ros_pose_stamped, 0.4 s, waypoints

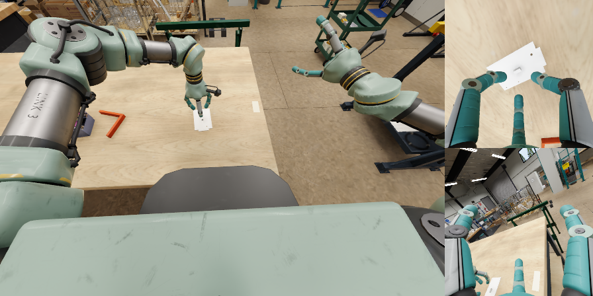R 596 -336 315, 95 31 4, 17 -43 -89, 142, tips 0 -82 146, 71 41 146, -71 41 147. L 576 72 75, -1 0 -100, -99 -13 1, 48, tips 0 32 146, 28 -16 147, -28 -16 146. Base. Camera 92 -6 572, 49 -2 -87, -5 -100 0
right_pose: {position: {x: 0.5961, y: -0.3357, z: 0.3147}, orientation: {x: -0.643, y: 0.263, z: -0.549, w: 0.464}}
right_gripper: {position: 0.1421}
right_thumb: {thumb_x: 0.0000, thumb_y: -0.0818, thumb_z: 0.1462}
right_index: {index_x: 0.0711, index_y: 0.0409, index_z: 0.1465}
right_middle: {middle_x: -0.0709, middle_y: 0.0409, middle_z: 0.1468}
left_pose: {position: {x: 0.5760, y: 0.0718, z: 0.0752}, orientation: {x: 0.751, y: -0.660, z: -0.005, w: 0.002}}
left_gripper: {position: 0.0482}
left_thumb: {thumb_x: 0.0000, thumb_y: 0.0321, thumb_z: 0.1464}
left_index: {index_x: 0.0278, index_y: -0.0161, index_z: 0.1465}
left_middle: {middle_x: -0.0276, middle_y: -0.0162, middle_z: 0.1463}
base: {forward: 0.0000, left: 0.0000, turn_left: 0.000}

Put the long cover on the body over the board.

right_pose: {position: {x: 0.5961, y: -0.3356, z: 0.3148}, orientation: {x: -0.646, y: 0.260, z: -0.548, w: 0.463}}
right_thumb: {thumb_x: 0.0000, thumb_y: -0.0817, thumb_z: 0.1463}
right_index: {index_x: 0.0712, index_y: 0.0411, index_z: 0.1464}
right_middle: {middle_x: -0.0711, middle_y: 0.0411, middle_z: 0.1467}
left_pose: {position: {x: 0.5757, y: 0.0658, z: 0.0712}, orientation: {x: 0.744, y: -0.668, z: -0.002, w: 0.003}}
left_gripper: {position: 0.0486}
left_thumb: {thumb_x: 0.0000, thumb_y: 0.0319, thumb_z: 0.1463}
left_index: {index_x: 0.0280, index_y: -0.0162, index_z: 0.1465}
left_middle: {middle_x: -0.0282, middle_y: -0.0165, middle_z: 0.1462}
base: {forward: -0.0001, left: 0.0003, turn_left: 0.000}
